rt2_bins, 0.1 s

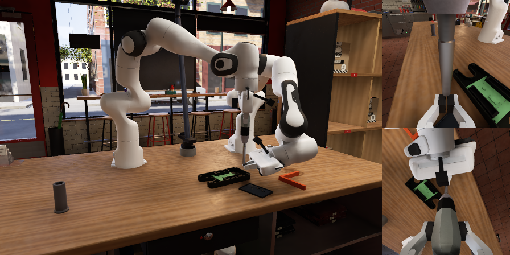R 569 20 298, 0 0 -100, 87 -49 0, 33. L 574 33 106, -32 -91 -27, -94 34 0, 2. Camera 1410 -541 451, -91 36 -18, 37 93 0

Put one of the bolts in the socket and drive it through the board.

0 128 128 128 128 128 128 255 128 128 128 128 128 128 201
